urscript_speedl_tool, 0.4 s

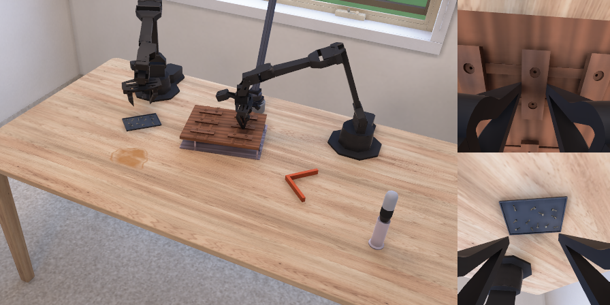R -313 971 1659, -12 95 29, -93 0 -36, 66. L 100 1014 1582, -1 100 0, -19 0 -98, 29. Camera 1085, 2 59 81, 100 -4 0

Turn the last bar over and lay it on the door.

speedl(in_tool([-0.001, -0.001, 0.000, 0.00, 0.00, -0.01]), a=5) # right
rq_move(2) # right
speedl(in_tool([0.000, 0.000, 0.000, 0.00, 0.00, 0.00]), a=5) # left
rq_move(83) # left
